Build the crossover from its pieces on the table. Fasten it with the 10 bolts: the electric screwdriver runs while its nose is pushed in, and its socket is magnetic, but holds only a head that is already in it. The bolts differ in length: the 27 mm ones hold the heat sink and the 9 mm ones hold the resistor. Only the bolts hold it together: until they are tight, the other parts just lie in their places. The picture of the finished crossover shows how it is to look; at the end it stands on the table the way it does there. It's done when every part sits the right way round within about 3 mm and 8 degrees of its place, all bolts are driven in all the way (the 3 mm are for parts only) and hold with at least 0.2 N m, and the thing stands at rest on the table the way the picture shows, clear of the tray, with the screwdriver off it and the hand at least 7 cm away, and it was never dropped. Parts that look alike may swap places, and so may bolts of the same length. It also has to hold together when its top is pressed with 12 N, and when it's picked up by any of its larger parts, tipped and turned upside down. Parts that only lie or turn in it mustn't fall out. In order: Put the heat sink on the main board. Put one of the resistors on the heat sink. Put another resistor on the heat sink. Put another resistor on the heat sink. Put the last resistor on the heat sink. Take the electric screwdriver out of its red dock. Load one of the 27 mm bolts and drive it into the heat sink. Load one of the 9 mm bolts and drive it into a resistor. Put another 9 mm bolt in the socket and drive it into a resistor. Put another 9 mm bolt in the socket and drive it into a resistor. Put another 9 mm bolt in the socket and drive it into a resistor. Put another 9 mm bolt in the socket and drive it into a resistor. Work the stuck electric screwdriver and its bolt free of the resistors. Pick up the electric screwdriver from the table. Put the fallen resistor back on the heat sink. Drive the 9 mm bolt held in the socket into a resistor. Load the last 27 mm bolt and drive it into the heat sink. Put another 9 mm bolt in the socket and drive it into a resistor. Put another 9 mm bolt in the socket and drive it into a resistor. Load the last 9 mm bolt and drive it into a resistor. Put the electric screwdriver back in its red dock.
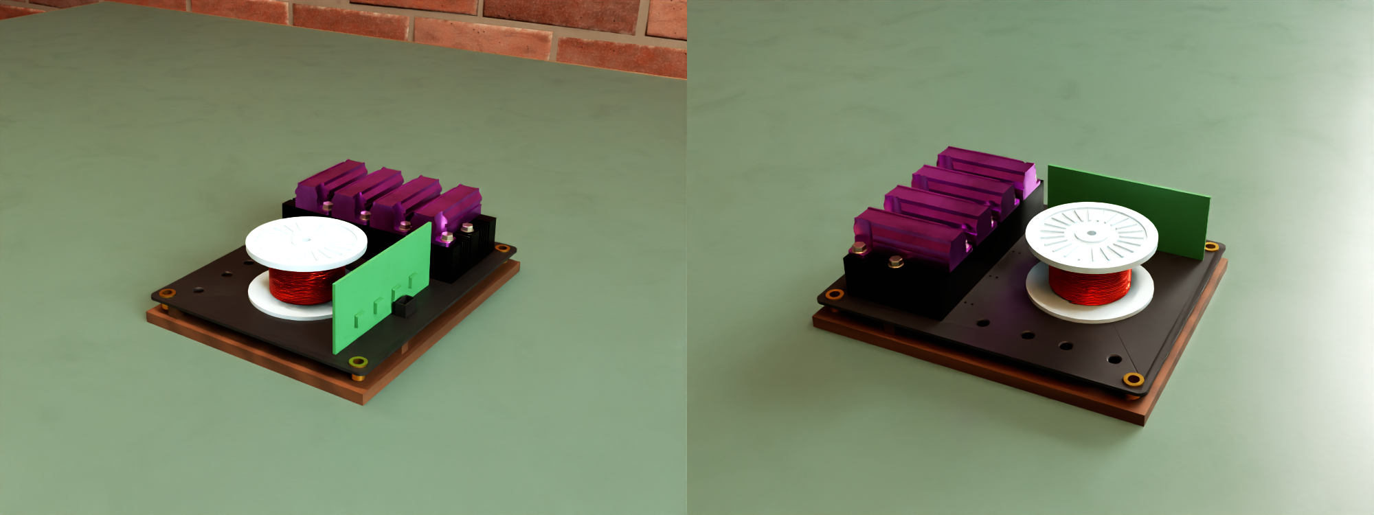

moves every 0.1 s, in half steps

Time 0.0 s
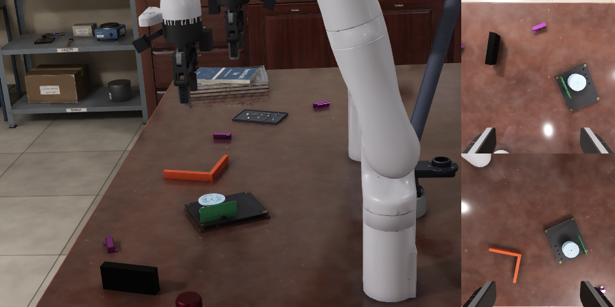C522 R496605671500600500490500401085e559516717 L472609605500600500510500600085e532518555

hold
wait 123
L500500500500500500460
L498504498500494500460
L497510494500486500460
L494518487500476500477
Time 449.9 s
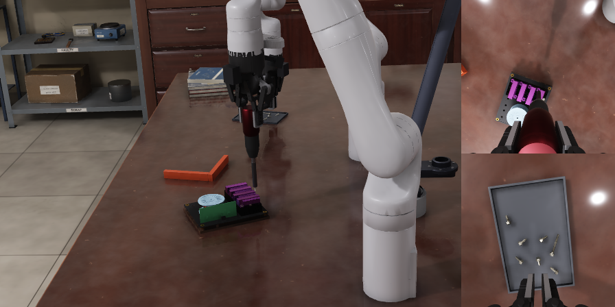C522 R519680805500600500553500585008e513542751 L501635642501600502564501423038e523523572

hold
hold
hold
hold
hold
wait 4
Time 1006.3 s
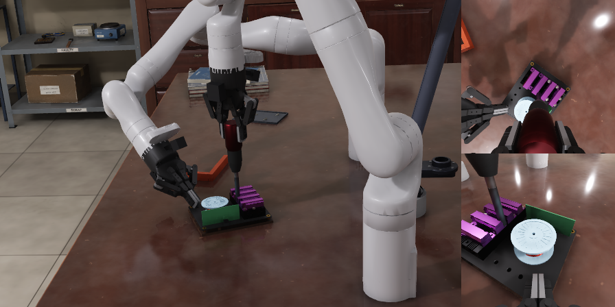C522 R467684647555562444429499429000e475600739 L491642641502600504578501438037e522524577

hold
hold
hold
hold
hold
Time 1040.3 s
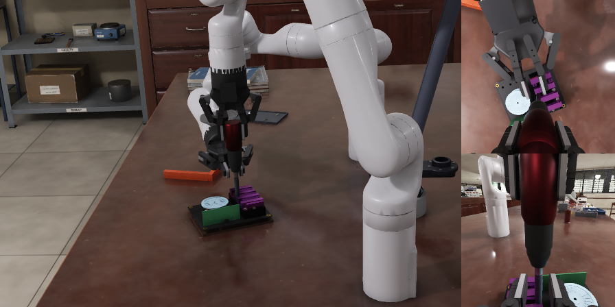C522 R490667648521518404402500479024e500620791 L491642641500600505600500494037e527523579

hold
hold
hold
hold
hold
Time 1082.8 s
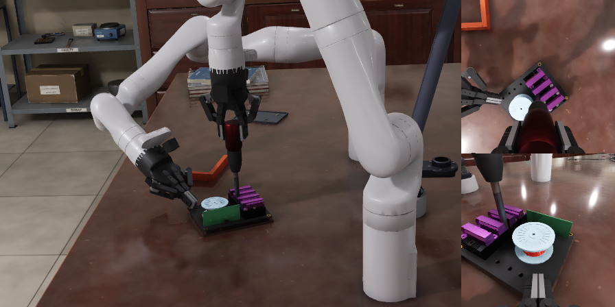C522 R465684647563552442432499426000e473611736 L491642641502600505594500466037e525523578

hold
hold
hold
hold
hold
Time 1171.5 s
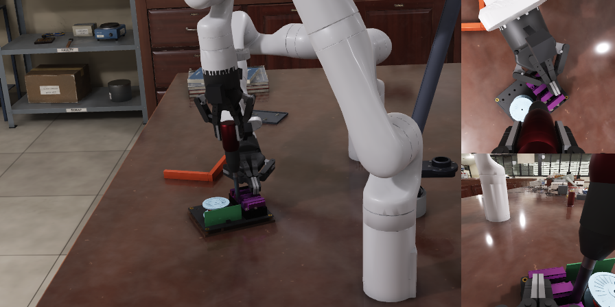C522 R502675642515530406401499484000e498620790 L489642641507600506594495465037e521525578

L486492500
hold
hold
hold
hold
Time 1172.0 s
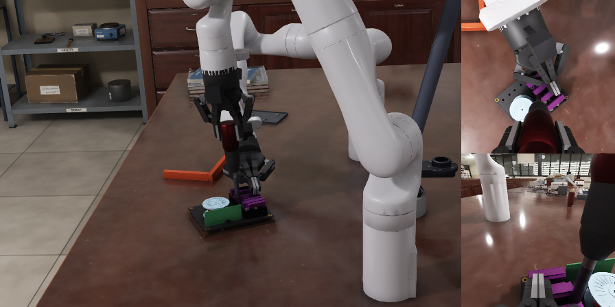C522 R502675642515530406401499484000e498620790 L489642641507600506594495465037e521525578

hold
hold
hold
hold
hold
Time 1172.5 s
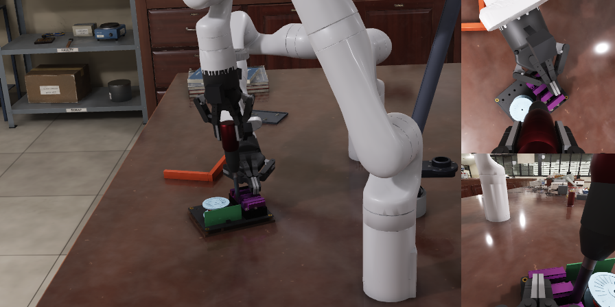C522 R502675642515530406401499484000e498620790 L489642641507600506594495465037e520525578

hold
hold
hold
hold
hold
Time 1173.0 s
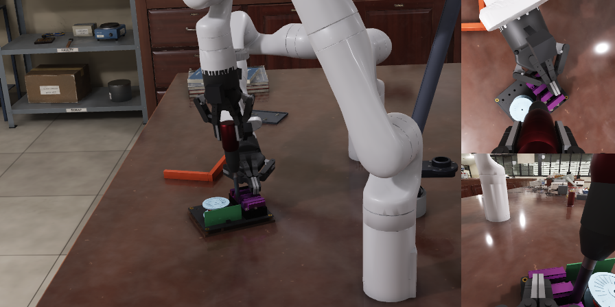C522 R502675642515530406401499484000e498620790 L489642641507600506594495465037e520525578

hold
hold
hold
hold
hold
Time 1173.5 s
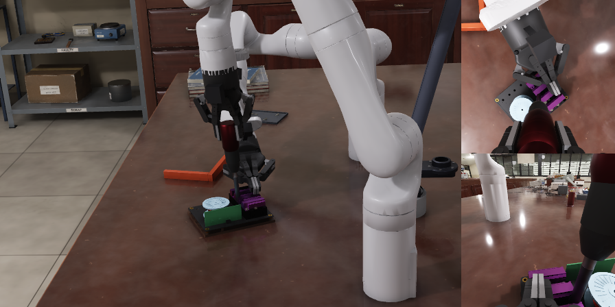C522 R502675642515530406401499484000e498620790 L489642641507600506594495465037e520525578

hold
hold
hold
hold
hold
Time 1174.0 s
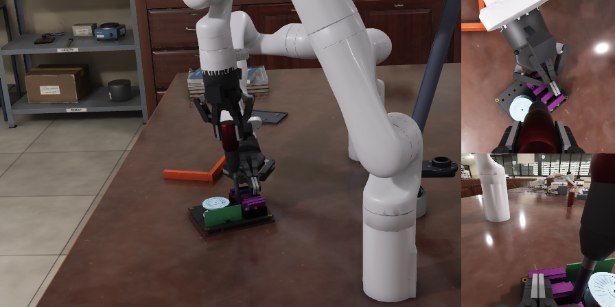C522 R502675642515530406401499484000e498620790 L489642641507600506594495465037e520525578

hold
hold
hold
hold
hold
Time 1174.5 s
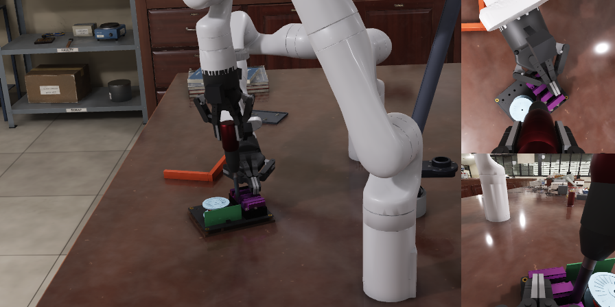C522 R502675642515530406401499484000e498620790 L489642641507600506594495465037e520525578

hold
hold
hold
L486490500
L482490501504498499500
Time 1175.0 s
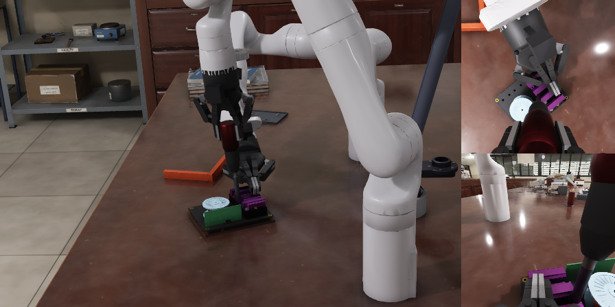C522 R502675642515530406401499484000e498620790 L489642641508600506594495465037e520525578

R506540501 L480490501
L478490501504498499500
L476490502504498499500
L474490502504498497500
L474490502
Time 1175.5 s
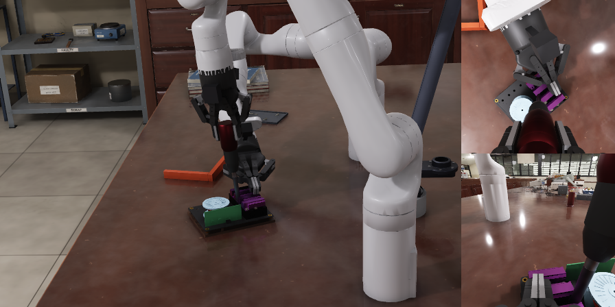C522 R502675642515530406401499484000e498620790 L488642641510599505593492465037e518526579

L474490502506498499500
L472490502
hold
hold
hold
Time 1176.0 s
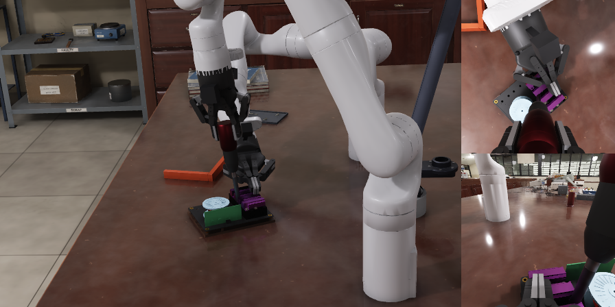C522 R502675642515530406401499484000e498620790 L488642641512599505593491465037e517527580

L474490502504496501500
hold
hold
hold
hold
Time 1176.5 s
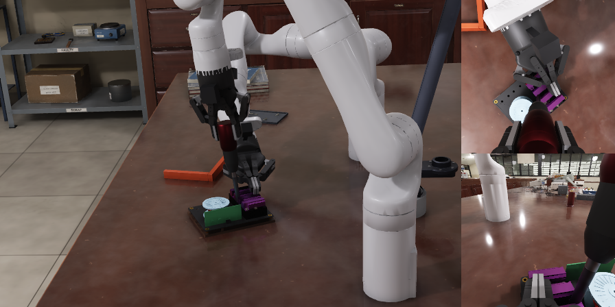C522 R502675642515530406401499484000e498620790 L488642642512599505593491465037e517527580

hold
hold
hold
hold
hold
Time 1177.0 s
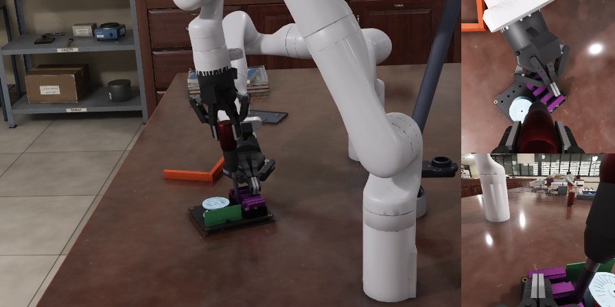C522 R502675642515530406401499484000e498620790 L488642642512599505593491465037e517527580

hold
hold
hold
hold
hold
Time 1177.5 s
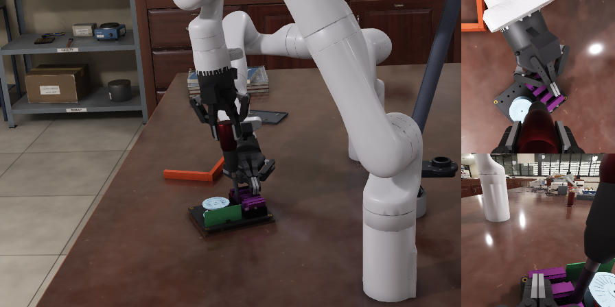C522 R502675642515530406401499484000e498620790 L488642642512599505593490465037e517527580

hold
hold
hold
hold
hold
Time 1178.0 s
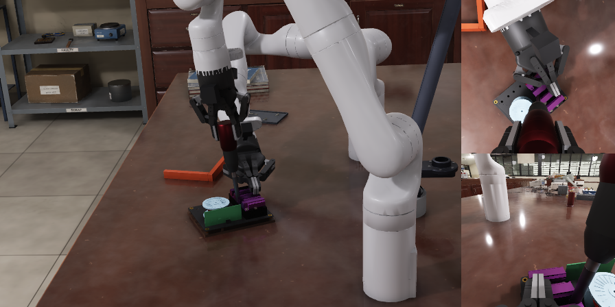C522 R502675642515530406401499484000e498620790 L488642642512599505593490465037e517527580

hold
hold
hold
hold
hold
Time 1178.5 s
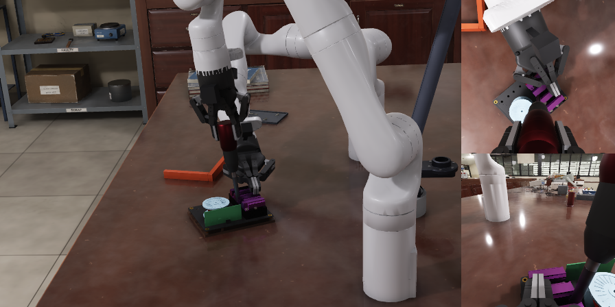C522 R502675642515530406401499484000e498620790 L488642642512599505593491465037e517527580

hold
hold
hold
hold
hold
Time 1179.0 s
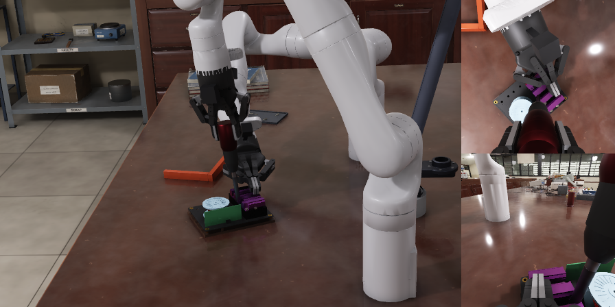C522 R502675642515530406401499484000e498620790 L488642642512599505593490465037e517527580

hold
hold
hold
hold
hold
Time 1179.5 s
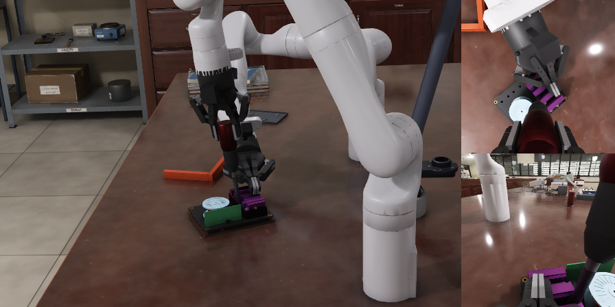C522 R502675642515530406401499484000e498620790 L488642642512599505593490465037e517527580

hold
hold
hold
hold
hold
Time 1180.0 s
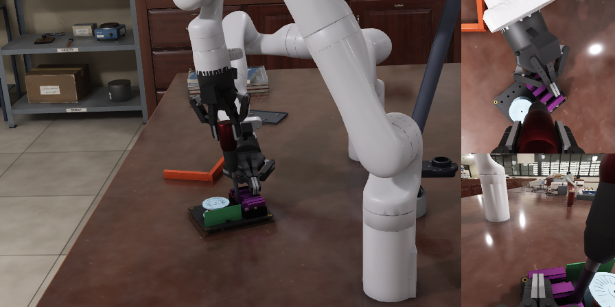C522 R502675642515530406401499484000e498620790 L488642642512599505593490465037e517527580

hold
hold
hold
hold
hold
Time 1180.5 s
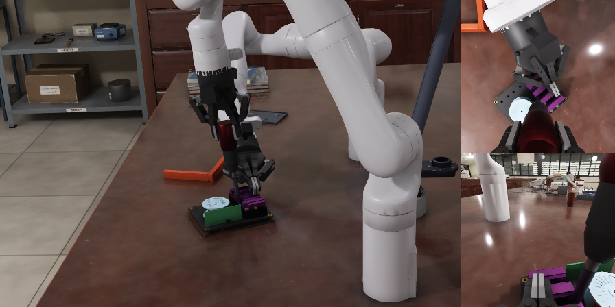C522 R502675642515530406401499484000e498620790 L488642642512599505593490465037e517527579

hold
hold
hold
hold
hold
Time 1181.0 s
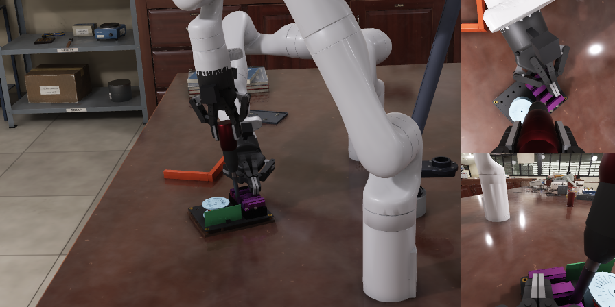C522 R502675642515530406401499484000e498620790 L488642642512599505593490465037e517527579

hold
hold
hold
hold
hold
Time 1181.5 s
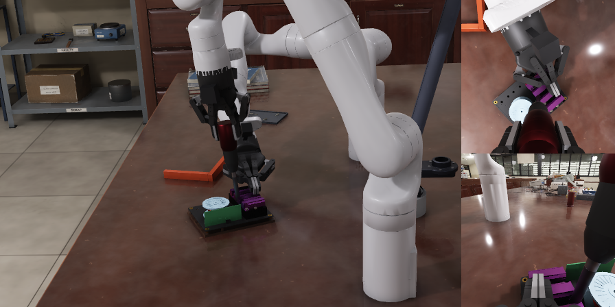C522 R502675642515530406401499484000e498620790 L488642642512599505593490465037e517527580

hold
hold
R508542501 L472490500504498501500
L470488501504498499500
L468488501
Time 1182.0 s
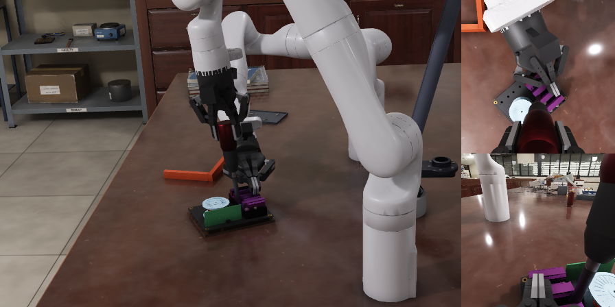C522 R502675642514530406401498484000e499620790 L488642642513599505593490465037e516527580

R510542500 L466488501504496497500
hold
L464486501504496497500
hold
hold
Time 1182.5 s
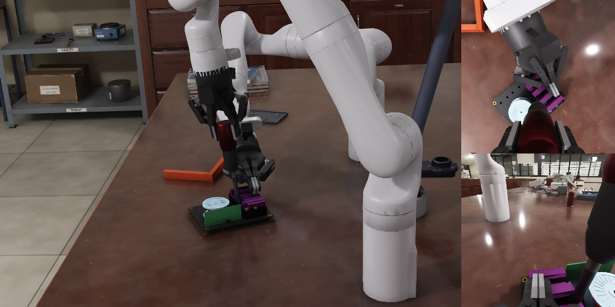C522 R502675642514530406401498484000e499620790 L488643642514599505593488464037e515528580

hold
hold
hold
hold
hold
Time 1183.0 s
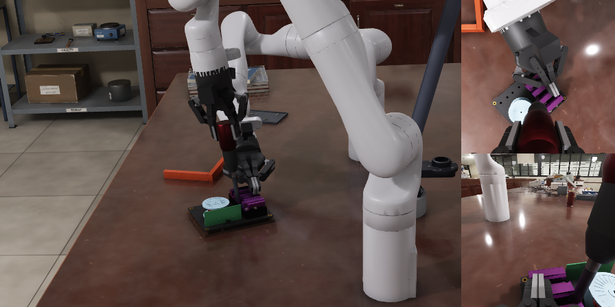C522 R502675642514530406401498484000e499621790 L488643642514599505593488464037e515528580

hold
hold
hold
hold
hold
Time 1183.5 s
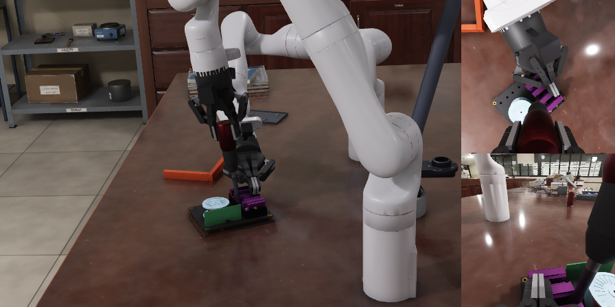C522 R502675642514530406401498484000e499621790 L488643642514599505593488464037e515528580

hold
hold
hold
hold
hold
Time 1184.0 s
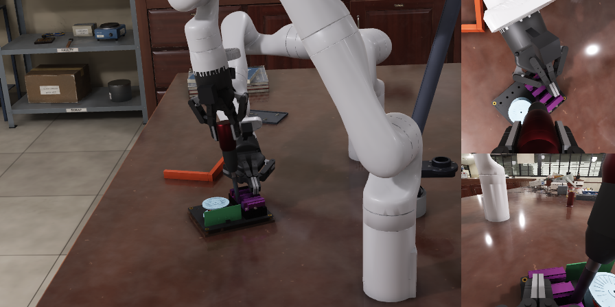C522 R502675642514530406401498484000e499621790 L488643642514599505593488464037e515528580

hold
hold
hold
hold
hold
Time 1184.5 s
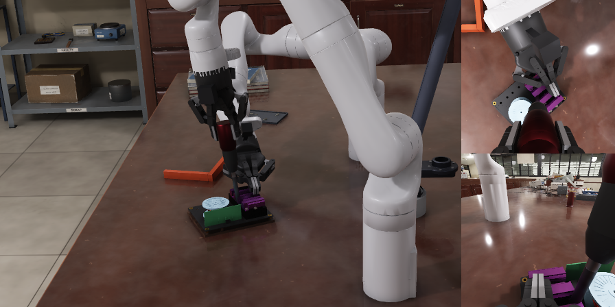C522 R502675642514530406401498484000e499621790 L488643642514599505593488464037e515528580

hold
hold
hold
hold
hold
